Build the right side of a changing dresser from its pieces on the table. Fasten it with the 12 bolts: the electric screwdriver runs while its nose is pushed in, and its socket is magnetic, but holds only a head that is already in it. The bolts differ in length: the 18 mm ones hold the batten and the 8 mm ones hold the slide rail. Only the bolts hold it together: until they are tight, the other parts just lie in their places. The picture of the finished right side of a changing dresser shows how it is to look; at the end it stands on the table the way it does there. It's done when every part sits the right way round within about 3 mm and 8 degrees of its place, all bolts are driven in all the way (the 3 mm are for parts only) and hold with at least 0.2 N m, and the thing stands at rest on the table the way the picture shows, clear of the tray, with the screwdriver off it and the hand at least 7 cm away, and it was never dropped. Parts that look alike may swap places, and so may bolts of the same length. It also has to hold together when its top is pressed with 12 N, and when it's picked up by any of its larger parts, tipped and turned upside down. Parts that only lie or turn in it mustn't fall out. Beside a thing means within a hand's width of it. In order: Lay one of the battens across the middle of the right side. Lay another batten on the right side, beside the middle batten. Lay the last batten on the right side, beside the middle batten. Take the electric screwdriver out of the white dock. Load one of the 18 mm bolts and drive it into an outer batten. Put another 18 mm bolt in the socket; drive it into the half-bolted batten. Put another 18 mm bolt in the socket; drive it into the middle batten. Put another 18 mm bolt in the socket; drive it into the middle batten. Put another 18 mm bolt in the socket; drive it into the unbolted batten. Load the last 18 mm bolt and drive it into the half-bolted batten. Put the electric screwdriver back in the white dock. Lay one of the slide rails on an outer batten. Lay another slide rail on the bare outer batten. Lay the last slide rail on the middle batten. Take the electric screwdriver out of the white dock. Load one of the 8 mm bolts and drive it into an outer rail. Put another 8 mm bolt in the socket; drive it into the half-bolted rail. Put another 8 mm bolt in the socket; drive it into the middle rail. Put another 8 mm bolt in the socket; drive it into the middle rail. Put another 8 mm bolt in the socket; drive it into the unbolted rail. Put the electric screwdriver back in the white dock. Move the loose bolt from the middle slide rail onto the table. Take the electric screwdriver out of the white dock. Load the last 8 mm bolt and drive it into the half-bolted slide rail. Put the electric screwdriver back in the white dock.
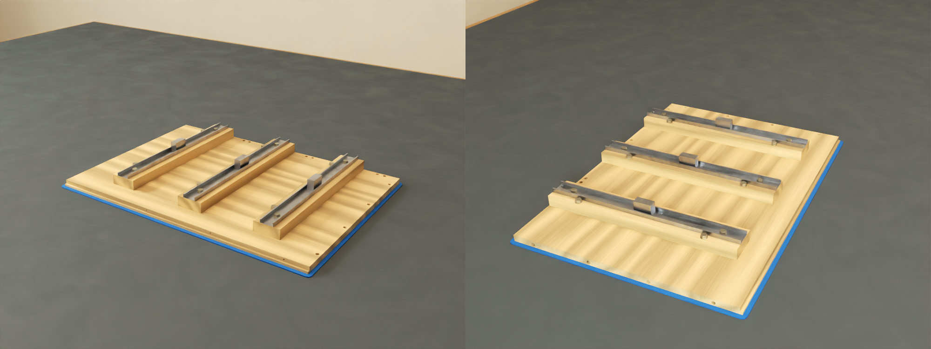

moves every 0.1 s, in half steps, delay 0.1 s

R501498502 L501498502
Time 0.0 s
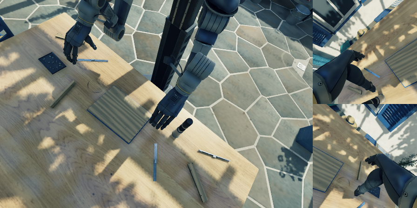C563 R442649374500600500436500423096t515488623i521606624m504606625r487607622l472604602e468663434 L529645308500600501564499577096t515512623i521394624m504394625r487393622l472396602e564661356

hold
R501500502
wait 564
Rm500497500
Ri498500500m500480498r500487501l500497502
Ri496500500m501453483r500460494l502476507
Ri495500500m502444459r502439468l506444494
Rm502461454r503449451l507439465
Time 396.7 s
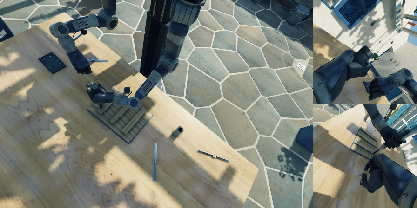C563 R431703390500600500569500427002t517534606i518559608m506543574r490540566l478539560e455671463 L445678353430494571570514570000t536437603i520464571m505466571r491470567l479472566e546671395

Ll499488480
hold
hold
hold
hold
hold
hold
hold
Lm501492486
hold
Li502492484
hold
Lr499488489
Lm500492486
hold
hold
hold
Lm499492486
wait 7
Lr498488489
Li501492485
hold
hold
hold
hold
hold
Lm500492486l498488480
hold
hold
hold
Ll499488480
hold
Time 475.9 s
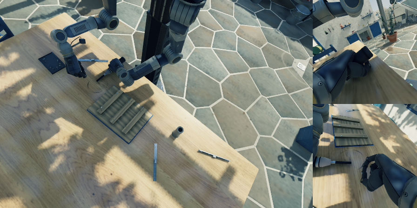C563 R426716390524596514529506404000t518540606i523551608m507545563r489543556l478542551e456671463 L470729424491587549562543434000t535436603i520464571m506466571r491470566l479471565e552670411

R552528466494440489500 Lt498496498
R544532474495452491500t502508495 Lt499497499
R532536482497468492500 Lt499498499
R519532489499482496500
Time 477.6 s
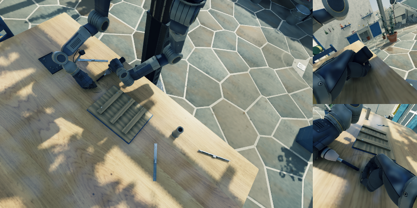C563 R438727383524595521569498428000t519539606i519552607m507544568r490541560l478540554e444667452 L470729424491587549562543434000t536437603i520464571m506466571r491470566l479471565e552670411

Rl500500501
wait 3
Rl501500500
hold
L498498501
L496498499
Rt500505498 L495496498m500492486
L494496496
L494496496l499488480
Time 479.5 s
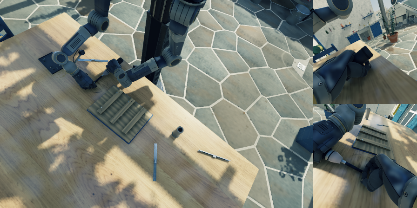C563 R438727383524595521569498428000t518539606i519552608m507544567r490541560l479540555e444667452 L466728422491586550562544435000t536437603i520464571m506466571r491470566l479472565e550671406

Rt501508496m500501498r500501498 Ll499488481
Rm500501498r500501498l500501498 L495496493
Rt502508496m500501498 L495496491
R504500505i501493496m500500498 L495496491m500491486
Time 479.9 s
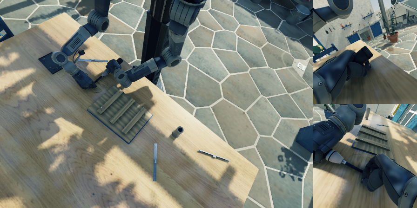C563 R437727383524595521569498428000t518539606i519552608m507545565r490543558l478541552e444667452 L466728422491586550563544435000t536437603i520464571m505466571r491470566l479472565e550671406

Rr500500499l500500499
R506498506 L497494492
R506502506
R506502506t502506497i501495497
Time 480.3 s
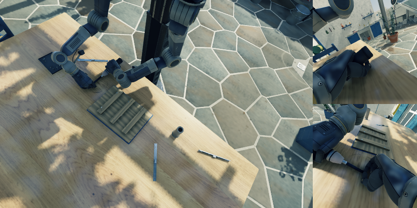C563 R437727383524595521569498428000t517539606i519552608m507545563r490543556l478542551e444667452 L466728421491586550562544435000t536437603i520464571m505466571r491470566l479472565e550671405

R506498506t502504498i501497498m500500502r500500501l501499501 L501496496
Rm500499503r500499502l501499502 L501496497r499488489
R506502506m500499503r500499503l501499503 L502496499
Rt502505498i501496498 L503496501
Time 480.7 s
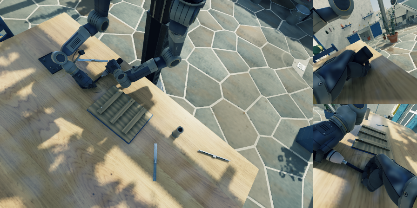C563 R437727383524595521569498428000t518539606i519552608m507544565r490542557l478541552e444667452 L466728421491586550562544435000t536437603i520464571m505466571r491470566l479472565e550671405

Rt501504498i500496498l500500501 L503496503
Rt500502499i500499499r500500499l500500499 Lm501491486
Rt500499500i500501500m500500499
Rt500498500i500502500
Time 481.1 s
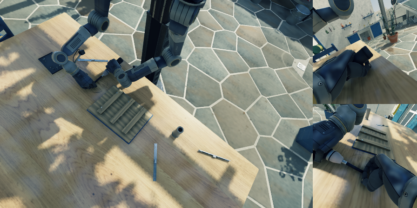C563 R438727383524595521569498428000t517539606i519552608m507544566r490542559l478540554e444668452 L467728422492586550563544435000t536437603i520464571m505466571r491470566l479472565e550671406

Rt500496500i500503500
Rt500495501i499505500
Lr499488490
Rt500498500i500502500 L503498501
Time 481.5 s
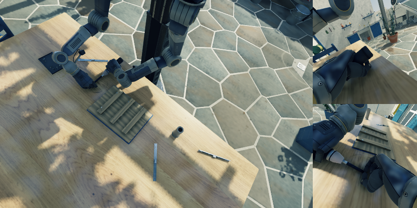C563 R438727383524595522569499428000t517536606i519555608m507544565r490542558l478540553e444668452 L466728422491586550562544435000t536437603i520464571m506466571r491470566l479472565e550671406

Lm500491486
Rt500499500
hold
R500496500
R500492500
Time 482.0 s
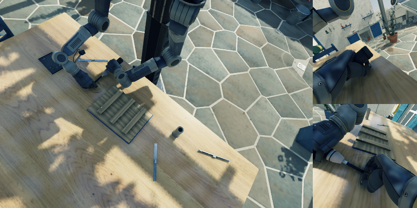C563 R438727383524595522569499428001t517534606i519558608m507544565r490542558l478540553e444668452 L467728422492586550562544435000t536437603i520464571m506466571r491470566l479472565e550671406

R503480501t500501500i499502500m500500503r500500502l500500502 L506494506
R503468501m500500506r500498503 L512490510
R501460502m499500506r500497504l501498503 L516484515
R501458504m499500505r500498503l501498503 L517476517m499491487
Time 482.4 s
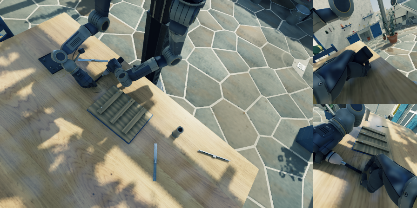C563 R438723383524595521569499428002t518535606i518559608m507543568r490541560l478540554e445668453 L468727423492586550562544435000t536437603i520464571m506466571r491470566l479472565e551671408

R501472502r500500502l501499503 L517470517
Rm500500502r500500502 L516468514l499488482e508494533
R503498501m500500502r500500502l500500502 L510478509
Rr500500502
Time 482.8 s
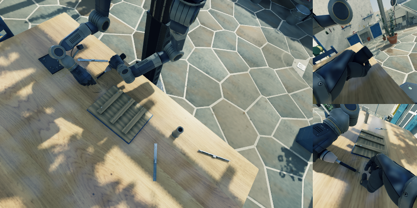C563 R438717383524595521569499428001t518535606i518560608m506543573r490539563l479539558e445668453 L471721426492586550562544435000t536437603i520464571m505466571r491470566l479472565e554669416

Rr500501501 Lm500491486
Rr500501501l500501501
Rr500501501
hold
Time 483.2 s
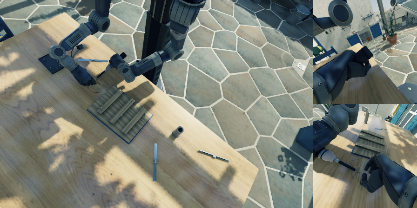C563 R438717383524595522569499428001t518535606i518560608m506543574r490540566l479539559e445668453 L471720427492586550562544435000t536437603i520464571m505466571r491470566l479472565e554669417

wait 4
Lm501491486
Lr498488489
hold
hold
hold
Lr499488489
hold
hold
Lm500491486
hold
hold
hold
Ll500488481
hold
hold
Ll499488481
L502496499
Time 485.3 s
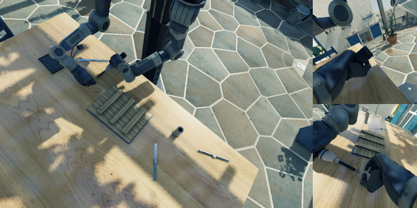C563 R438717383524595522569499428001t518535606i518560608m506543574r490540566l479539560e445668453 L471720427492586550562544435000t536437603i520464571m506466571r491470566l479471565e554669417

R499492503497500503500 L501488496496496499500i502492485
R494484506494500506500 L500478489493492498500
R488472515488500515500 L500462477487480492500
R482458521482500521500 L498446465481466488500m499491486
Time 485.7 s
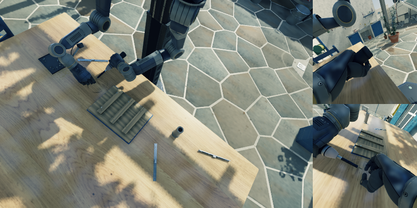C563 R437715384521596518569499428001t518535606i518560608m506543574r490540566l479539560e446669454 L471717425491588547566541437000t536437603i520464571m506466571r491470566l479472565e554669418

R482450526479500525500 L498436454473454484500
R482450526481500524500 L498434448469446479500i501492485e517474558
R484462521485500518500 L494434443469444479500
R490476512490500512500 L492432437469442479500
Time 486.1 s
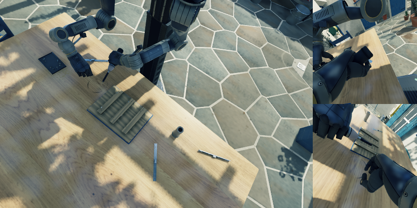C563 R432705389503600503569500428001t518535606i518560608m506543574r490540566l479539560e453671461 L471704413490596526590519461000t536437603i520464571m505466571r491470566l479471565e559664431

R496488506 L490430431477446483500
L490432425490452489500e474510486
L492436420511460500500m500492486
L495440417529468511500
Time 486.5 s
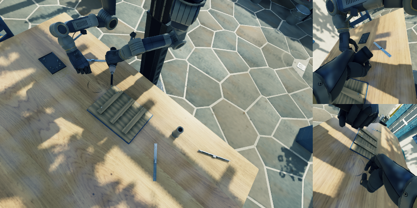C563 R430703390500600500569500428001t518535606i518560608m506543574r490540566l479539560e455671463 L468690397494599512600506497000t536437603i520464571m505466571r491470566l479471565e557663432

L497442416543476519500
L498444413552480526500
L500448413558480530500m501491486
L502450412560480531500
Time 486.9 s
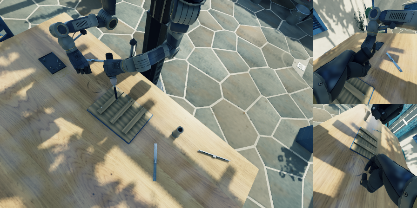C563 R430703390500600500569500428001t518535606i518560608m506543574r490540566l479539560e455671463 L467677378474586543596518521000t536437603i520464571m505466571r491470566l479471565e548669418

L501454415558482530500
L499460420558480530500
L497466422558480530500
L498474424558480530500r498488490
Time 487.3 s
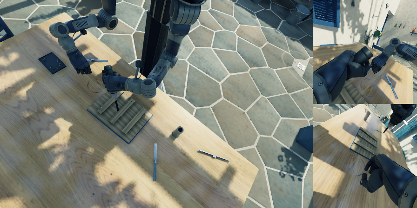C563 R430703390500600500569501428001t518535606i518560608m506543574r490540566l479539560e455671463 L465667360449550570586524545000t536437603i520464571m506466571r491470566l479472565e546671403

L497486427555480529500
L496498431553480528500
L495512446542484521500r499488490
L496524461529488515500m500491486
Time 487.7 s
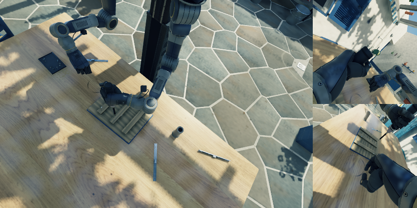C563 R430703390500600500569501428001t518535606i518560608m506543574r490540566l479539560e455671463 L464664344433505574573518566000t536437603i520464571m506466570r491470566l479471565e547671395

L499528479515494507500
L500526494505498502500
L501520502l499488482
L501512504
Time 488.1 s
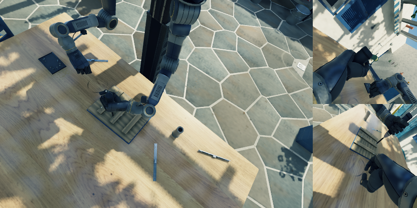C563 R430703390500600500569501428001t518535606i518560608m506543574r490540566l479539560e455671463 L463670339430492571570514570000t536437603i520464571m506466570r491470566l479471565e547671393

L501504502497500497500
L501500502
hold
L501498504499500498500
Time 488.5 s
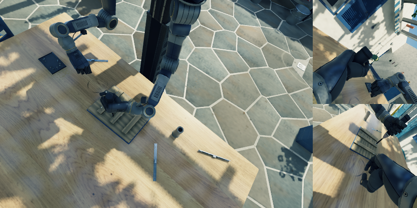C563 R430703390500600500569501428001t518535606i518560608m506543574r490540566l479539560e455671463 L464671339430493571570514570000t536437603i520464571m506466570r491470566l479471565e547671392

hold
hold
hold
hold
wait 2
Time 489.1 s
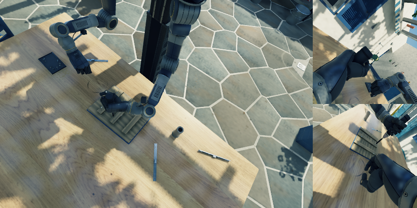C563 R430703390500600500569501428001t518535606i518560608m506543574r490540566l479539560e455671463 L464671339430493571570514570000t536437603i520464571m506466570r491470566l479471565e547671393

Lm500491487
hold
hold
hold
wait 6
